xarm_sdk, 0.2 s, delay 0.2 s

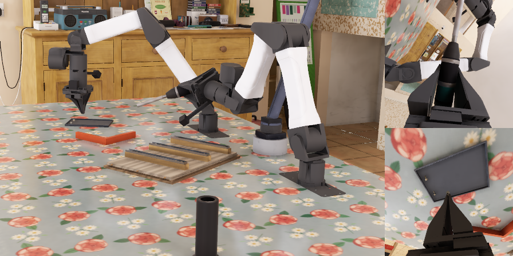R 426 -518 50, 2 0 -100, -82 57 -2, 1. L 195 -196 160, 18 -98 9, 45 16 88, 34. Camera 938 1542 473, -40 -89 -22, -92 40 2
right.set_servo_cartesian([426.3, -517.7, 50.0, -179.0, 0.6, -124.8])
right.set_gripper_position(16)
left.set_servo_cartesian([195.5, -196.5, 159.7, 84.0, 28.0, 7.5])
left.set_gripper_position(389)

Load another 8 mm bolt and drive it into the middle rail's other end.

right.set_servo_cartesian([414.4, -472.5, 63.8, -178.9, 2.2, -139.6])
right.set_gripper_position(6)
left.set_servo_cartesian([195.4, -196.5, 159.9, 84.0, 28.0, 7.5])
left.set_gripper_position(273)
